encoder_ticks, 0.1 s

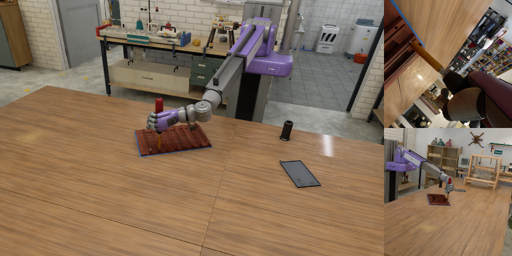R joints 12 73 240 -88 -56 7, 776 -357 135, -27 -96 -10, 95 -25 -18, 0, tips 36 64 103, 19 31 74, 5 29 74, -8 26 68, -20 28 66. Torso joints 655. Base. Camera 1623 38 663, -83 -20 -52, -27 96 5
2181,2884,240,1049,1415,2133,0,36,64,103,19,31,74,5,29,74,-8,26,68,-20,28,66,655,0,0,2048

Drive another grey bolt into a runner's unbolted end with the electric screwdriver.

2181,2882,240,1045,1414,2136,0,34,66,102,20,30,70,5,29,74,-9,26,67,-18,29,52,655,0,0,2048
